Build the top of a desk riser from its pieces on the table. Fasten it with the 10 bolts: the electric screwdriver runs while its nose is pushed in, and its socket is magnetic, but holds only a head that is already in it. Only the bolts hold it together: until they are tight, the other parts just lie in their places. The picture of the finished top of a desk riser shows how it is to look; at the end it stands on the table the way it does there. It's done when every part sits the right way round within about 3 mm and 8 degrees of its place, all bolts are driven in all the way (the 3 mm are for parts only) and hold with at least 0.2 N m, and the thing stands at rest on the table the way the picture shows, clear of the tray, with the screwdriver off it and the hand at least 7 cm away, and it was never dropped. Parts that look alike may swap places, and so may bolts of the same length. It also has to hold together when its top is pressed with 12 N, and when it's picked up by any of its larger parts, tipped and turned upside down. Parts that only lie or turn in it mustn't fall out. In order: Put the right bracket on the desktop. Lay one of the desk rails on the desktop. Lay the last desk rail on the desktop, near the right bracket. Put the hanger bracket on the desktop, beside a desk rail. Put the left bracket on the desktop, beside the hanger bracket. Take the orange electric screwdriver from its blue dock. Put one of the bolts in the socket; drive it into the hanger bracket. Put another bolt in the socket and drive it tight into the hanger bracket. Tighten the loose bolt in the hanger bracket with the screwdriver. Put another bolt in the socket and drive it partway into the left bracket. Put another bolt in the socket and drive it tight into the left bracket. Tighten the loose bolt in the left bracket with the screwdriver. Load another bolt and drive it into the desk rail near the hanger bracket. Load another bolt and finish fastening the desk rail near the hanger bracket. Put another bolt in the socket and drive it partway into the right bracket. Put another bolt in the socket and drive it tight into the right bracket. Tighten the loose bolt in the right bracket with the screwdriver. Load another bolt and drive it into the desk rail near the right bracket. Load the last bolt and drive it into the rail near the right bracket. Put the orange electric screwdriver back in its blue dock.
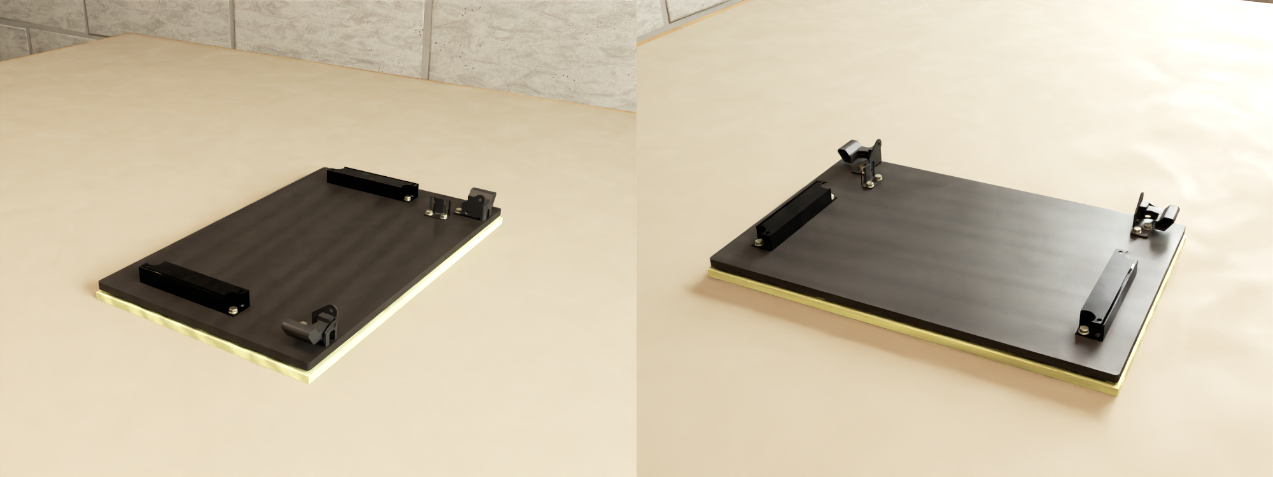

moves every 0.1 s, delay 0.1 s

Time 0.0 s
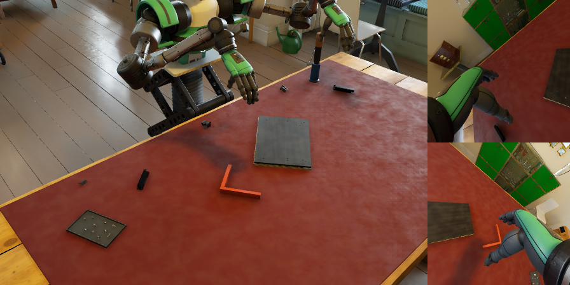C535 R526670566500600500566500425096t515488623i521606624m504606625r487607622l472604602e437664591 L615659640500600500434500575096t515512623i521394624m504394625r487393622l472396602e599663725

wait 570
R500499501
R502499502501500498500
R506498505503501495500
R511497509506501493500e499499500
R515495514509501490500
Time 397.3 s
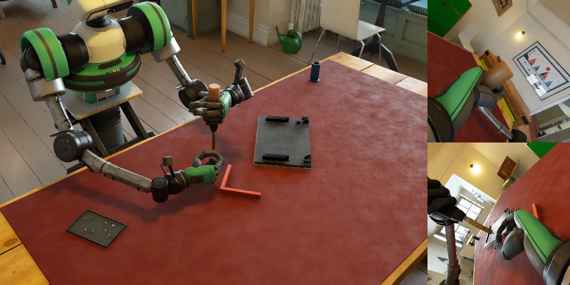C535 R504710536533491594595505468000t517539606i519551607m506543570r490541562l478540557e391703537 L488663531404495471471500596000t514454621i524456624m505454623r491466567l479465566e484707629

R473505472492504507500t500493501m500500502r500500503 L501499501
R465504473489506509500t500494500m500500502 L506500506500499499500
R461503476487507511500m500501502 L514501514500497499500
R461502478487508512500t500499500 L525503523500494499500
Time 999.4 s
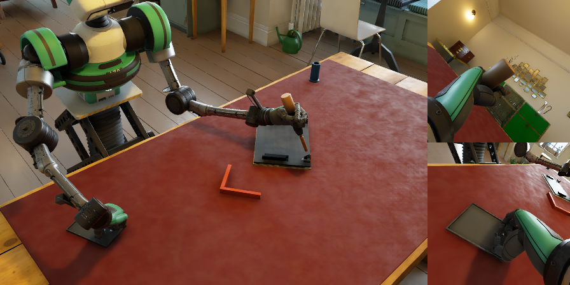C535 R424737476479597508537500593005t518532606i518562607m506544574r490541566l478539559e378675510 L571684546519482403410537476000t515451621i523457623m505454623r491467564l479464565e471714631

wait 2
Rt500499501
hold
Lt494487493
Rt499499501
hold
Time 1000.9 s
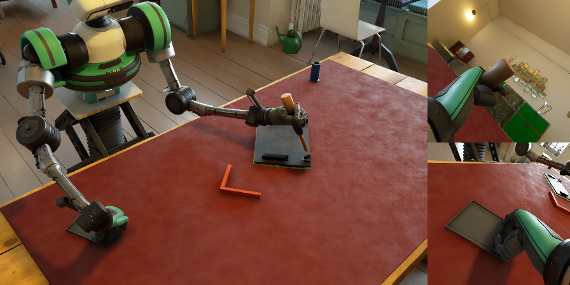C535 R425738476479598508536500593000t518536606i518559607m506544574r490541566l478539559e379675510 L570684546519482403410537476000t515451621i523457623m505454623r491467564l479464565e471714631

Rt500501501i501496501
Rt500502500i501496500
Rt500503500i501496500
Rt500503500i500497500
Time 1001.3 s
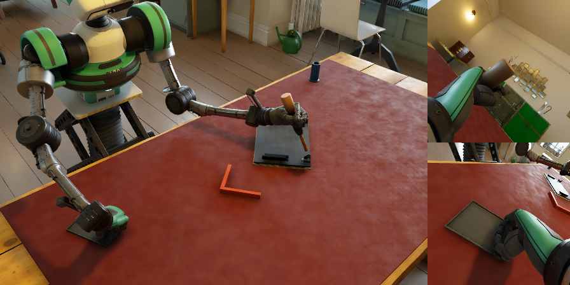C535 R425738476479598508536500593000t518537606i519554608m506544574r490541566l478539559e379675510 L571684546519482403410537476000t515451621i523457623m505454623r491467564l479464565e471714631

Rt500503500
Rt500499500
Rt500500499i500499499m500500498r500500498l501500499
Rm500500497r500500497l501500498
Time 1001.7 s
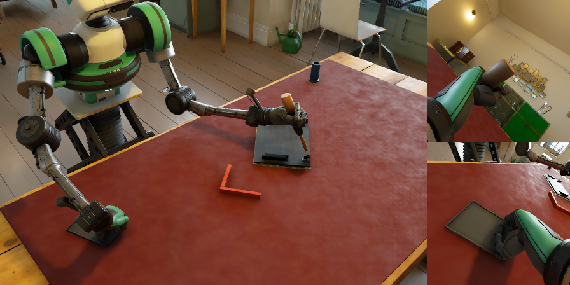C535 R425738476479598508536500593000t518539606i519552608m506544574r490541566l478539559e379675510 L570684546519482403410537476000t515451621i523457623m505454623r491467564l479464565e471714631

Rt500501499i500498499
Rm500500498r500500498l500501498
Rm500500498
R499498500
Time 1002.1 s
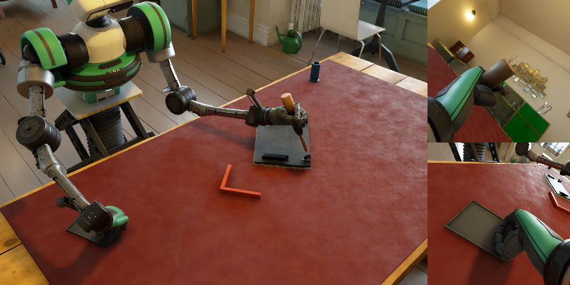C535 R425738476479598508536500593000t518538606i519552607m506544571r490541563l479539557e379675510 L570684546519482403410537476000t515451621i523457623m505454623r491467564l479464565e471714631

R499493500t500502500
R500489500
R500488500
R499492500
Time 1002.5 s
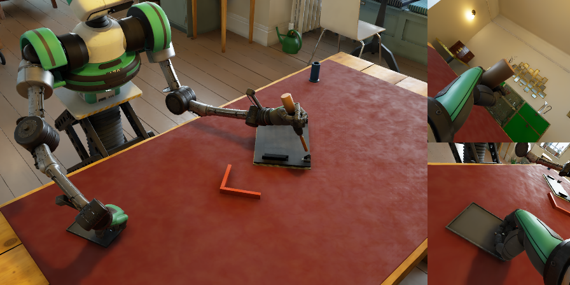C535 R425736476479598508536500593000t518539606i519552608m506544570r490541563l479540557e378675510 L570684546519482403410537476000t515451621i523457623m505454623r491467564l479464565e471714631

hold
R500499501
hold
hold
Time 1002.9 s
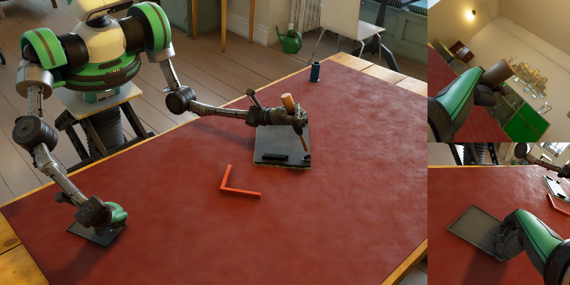C535 R425734476479598508536500593000t518539606i519552608m506544570r490541563l479540557e377674509 L570684546519482403410537476000t515451621i523457623m505454623r491467564l479464565e471714631

hold
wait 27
R504497503499503500500
R509494505498508499500e488500498
R514491508498512498500
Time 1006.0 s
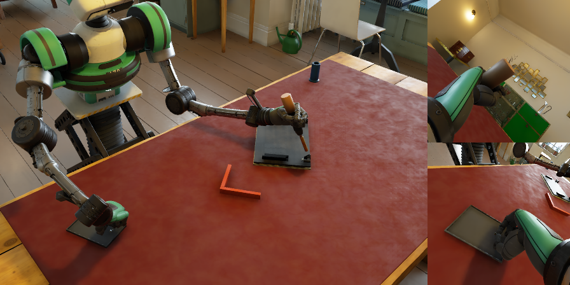C535 R426733477479598508539501592000t518539606i519552608m506544570r490541563l479540557e376675509 L571684546519482403410537476000t515451621i523457623m505454623r491467564l479464565e471714631

R518489511498516498500
R521488513497518498500
R521487513497519497500
R521487513497519497500
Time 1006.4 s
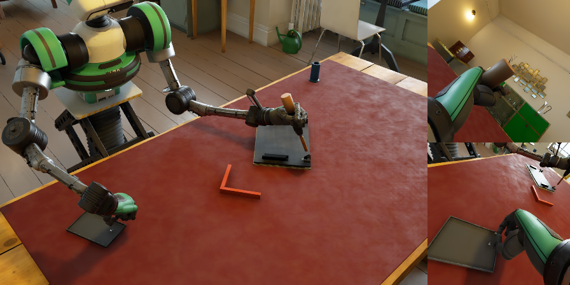C535 R434729481484598508559503581000t518539606i519552608m506544570r490541563l479540557e369676509 L571684546519482403410537476000t515451621i523457623m505454623r491467564l479464565e471714631

R521487513497518497500
R521487513497518497500
R520487513497519497500 L499498500501500500500
R522486514498519497500e488500500 L495493498501501501500
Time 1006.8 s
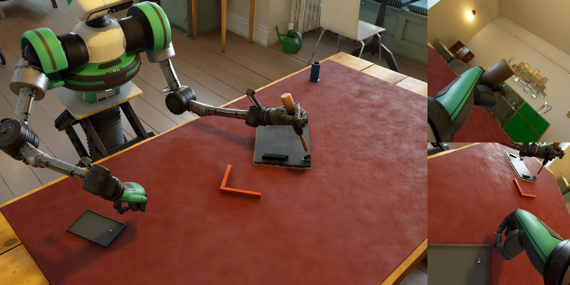C535 R443724487489599507578504562000t518539606i519552608m506544570r490541563l479540557e362678509 L570684546519482403410537476000t515451621i523457623m505454623r491467564l479464565e471714631

R522487514499518497500 L490485494502502501500
R524487514501518498500t499501499 L482475489502503503500
R524487513502519498500 L475467486503504504500
R525487514504518498500 L469463483503504505500
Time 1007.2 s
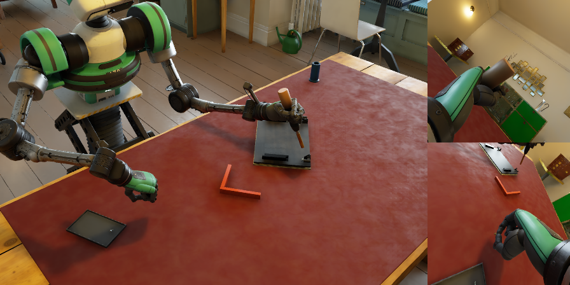C535 R453719493494599509592502539000t517539606i519552608m506544570r490541563l479540557e359678510 L565677542516484403408534479000t515451621i523457623m505454623r491467564l479464565e473714635

R525488514507517497500 L468460482503505505500
R525489513509516497500 L467459481503505505500
R524490513511515497500 L468460481503506505500
R523491512512514498500 L466462480504506505500
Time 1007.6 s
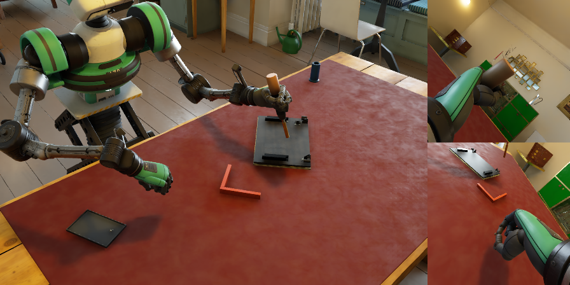C535 R464714499501598520599496515000t517538606i519551608m506544570r490541563l479540557e362679510 L552661535511488401405527486000t515451621i523457623m505454623r491467564l479464565e485709645

R522492512514513498500 L465463480504506505500e527479495
R521493511515511497500 L463464479504506506500
R519495510515510496500t501502500e509505503 L462466478504506506500e517482481
R518495509516509496500 L460469477504507506500e512483476
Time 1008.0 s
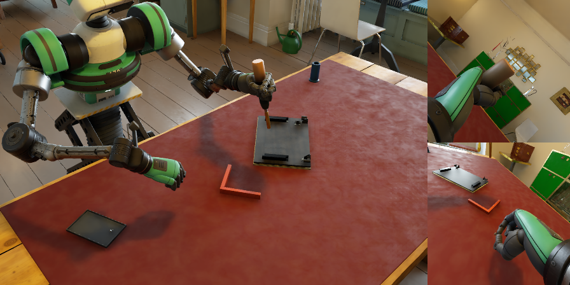C535 R474710504509592539600492496000t517538606i519551608m506544570r490541563l479540557e367682511 L537646526504493400402519495000t515451621i523457623m505454623r491467564l479464565e495702643

R517496508517508497500 L459473476503507506500e508485472
R517496509517507497500 L458477475503507507500
R516496508517506496500 L458480475504507507500e500487467
R515496507517506496500 L458481475504507507500
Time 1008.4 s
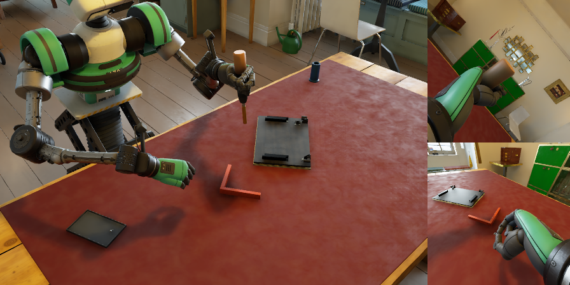C535 R482708508518579559598490483000t517539607i519552608m506544570r490541563l479540557e371685513 L520636515495496400401509505000t515451621i523457623m505454623r491467564l479464565e498696631

R515498508518505496500t500501499 L461483477504506506500
R515499508518505495500 L469487483503505505500e495490476
R515499507518505495500 L479491489502504503500
R514499508517505496500 L490495495
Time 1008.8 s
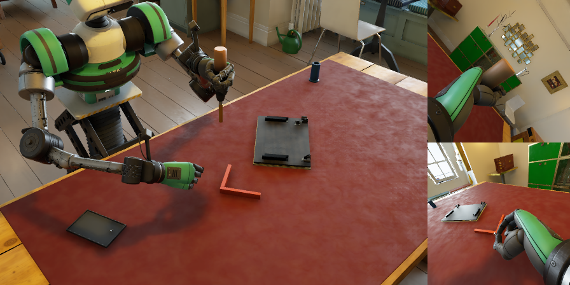C535 R488707512528560575596490473000t517539606i519551608m506544570r490541563l479540557e376689517 L505630506487499401401501513000t515451621i523457623m505454623r491467564l479464565e496692618

R514499509517504496500
R514499509518505496500
R514499509518505496500
R514499508518505496500
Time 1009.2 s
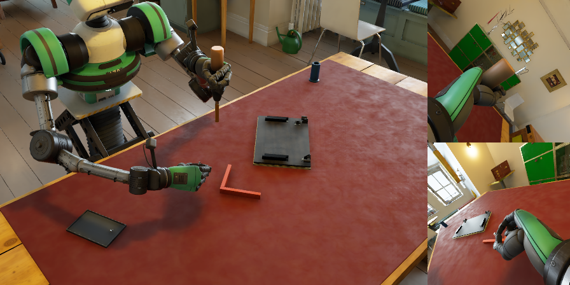C535 R495706516536538586593493465000t517539606i519551608m506544570r490541563l479540557e381693521 L503630506486500401401500514000t515451621i523457623m505454623r491467564l479464565e495691616

R514499509518504495500
R514499509518504495500
R514500509517505496500
R514500509517505496500
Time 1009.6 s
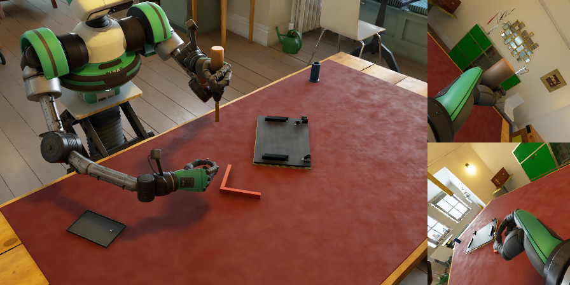C535 R501704519542512590591497458000t517539606i519551608m506544570r490541563l479540557e385698528 L503630506486500401401500514000t515451621i523457623m505454623r491467564l479464565e495691616

R513500509516504496500
R511499508513503497500
R508499505509503498500
R504499503505502499500 L499499500
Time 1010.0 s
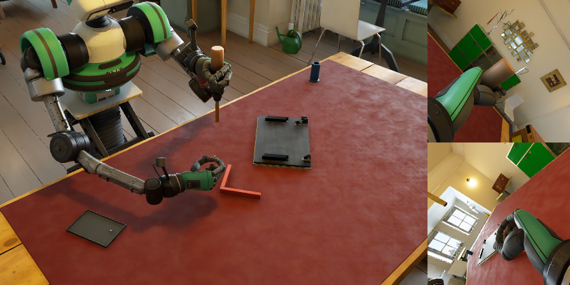C535 R506704522547491588588502453000t517539606i519551608m506544570r490541563l479540557e390701534 L503630506486500401401500514000t515451621i523457623m505454623r491467564l479464565e495691616

hold
hold
Rt500502499
hold
hold
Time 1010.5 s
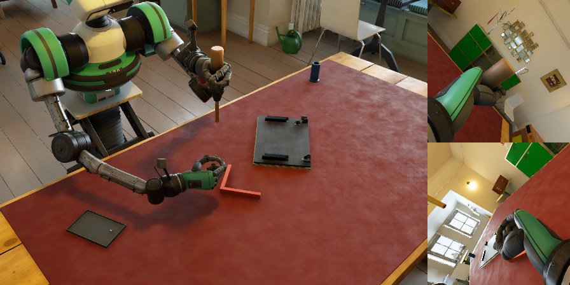C535 R507704523548489587588503452000t517539606i519551608m506544570r490541563l479540557e391702535 L503630505486500401401500514000t515451621i523457623m505454623r491467564l479464565e495691616

hold
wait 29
L499500501
L497506501501503499500
L495515501502506499500
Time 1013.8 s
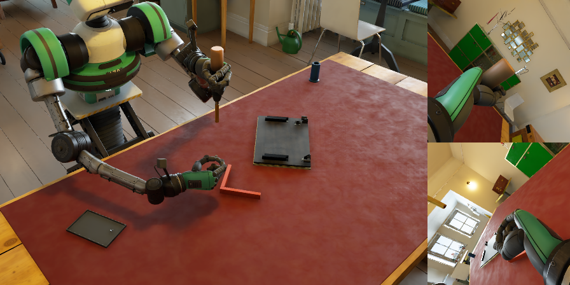C535 R507704523548489587588503452000t517539606i519551608m506544570r490541563l479540557e391702535 L503630506485500401401500515000t515451621i523457623m505454623r491467564l479464565e495691616

L493525501502510498500e506508521
L490533501503513498500
L488539501503515497500
L488540501503516497500e509504530
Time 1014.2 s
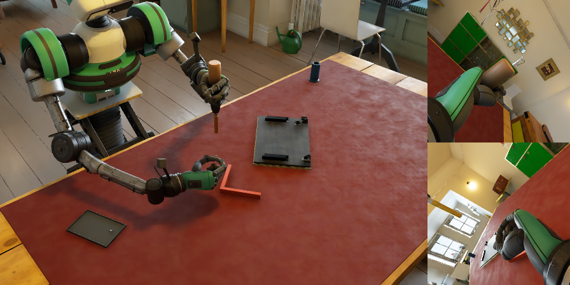C535 R507704523548489587588503452000t517539606i519551608m506544570r490541563l479540557e391702535 L499642506470503405405502530000t515451621i523457623m505454623r491467564l479464565e497694624

L491536501502512498500
L495529501502508499500
L498522501501504499500e502503512
L500515501
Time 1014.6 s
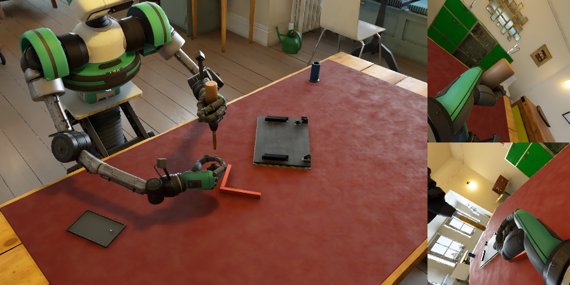C535 R507704523548489587588503452000t517539606i519551608m506544570r490541563l479540557e391702535 L495657506456505410410503544000t515451621i523457623m505454623r491467564l479464565e498697633

L500508500
hold
hold
hold
hold
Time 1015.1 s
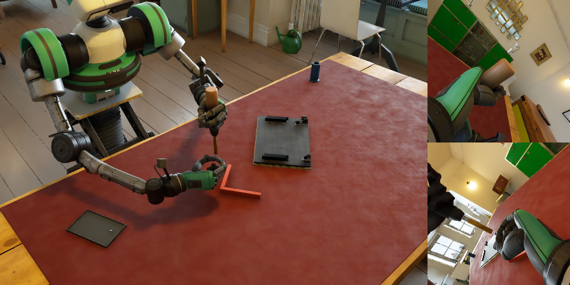C535 R507704523548489587588503452000t517539606i519551608m506544570r490541563l479540557e390702535 L495660506456505410410504544000t515451621i523457623m505454623r491467564l479464565e498698635

L500499501
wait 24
R499497500
R499494500500501500500
R499495500
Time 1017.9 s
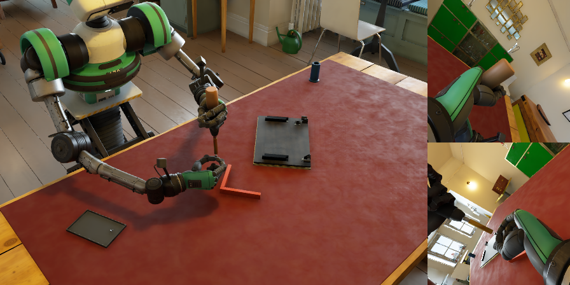C535 R507703522548489587588503452000t517539606i519551608m506544570r490541563l479540557e390702535 L496660506456505410410504544000t515451621i523457623m505454623r491467564l479464565e498698635

R500497500
R500498500
hold
hold
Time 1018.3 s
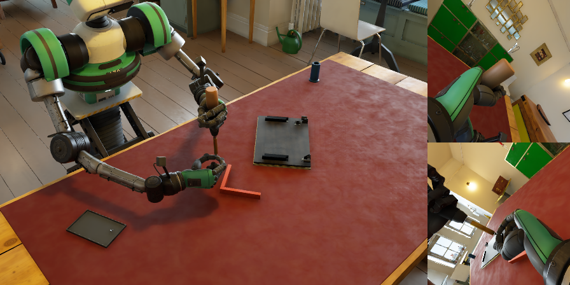C535 R507702522549489586587503451000t517539606i519551608m506544570r490541563l479540557e390702535 L496660506456505410410504544000t515451621i523457623m505454623r491467564l479464565e498698635

R499498501
hold
hold
R500498500t501502499
hold
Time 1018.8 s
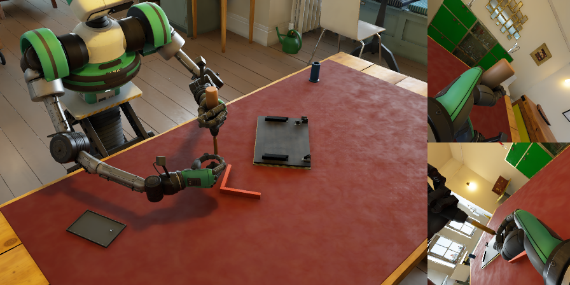C535 R507702522549489586587503451000t517539606i519551608m506544570r490541563l479540557e389702535 L496660506456505410410504544000t515451621i523457623m505454623r491467564l479464565e498698635

hold
R500498501
hold
R499498501
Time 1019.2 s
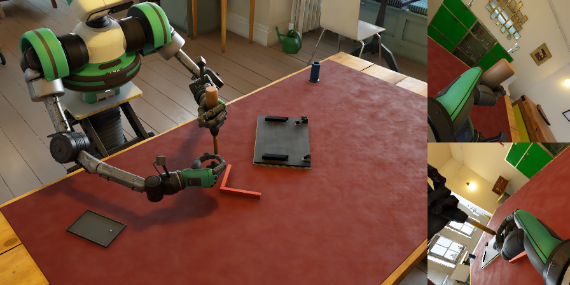C535 R507701522549489586587503451000t518539606i519552608m506544570r490541563l479540557e389702535 L496660506456505410410504544000t515451621i523457623m505454623r491467564l479464565e498698635

R499498500
hold
R500498500
hold
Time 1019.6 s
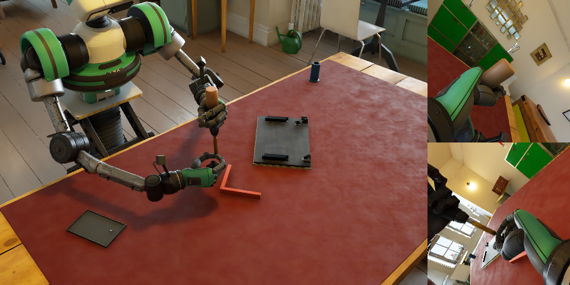C535 R507701522549489586587503451000t518539606i519552608m506544570r490541563l479540557e389702535 L496660506456506410410504544000t515451621i523457623m505454623r491467564l479464565e498698635

R500501500
R500504501e501498499
R500505501
R500505501t500502499
